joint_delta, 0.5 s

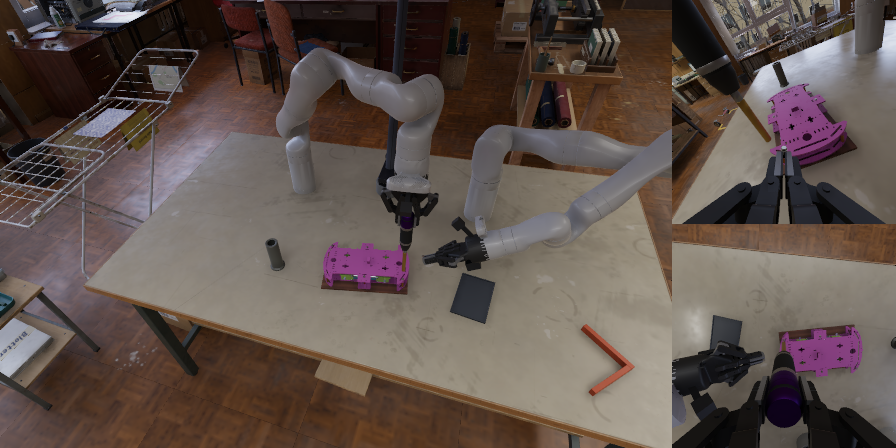R joints 43 48 -27 39 20 96 -54, 448 146 1058, 1 -1 -100, 9 -100 1, 31. L joints -70 76 -64 126 -2 23 130, 408 215 879, 18 -89 -41, -93 -2 -36, 2. Camera 1136 250 1712, -66 -28 -69, -32 94 -8

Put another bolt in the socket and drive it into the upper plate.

R501500500497500503500483 L468575557515462617446498
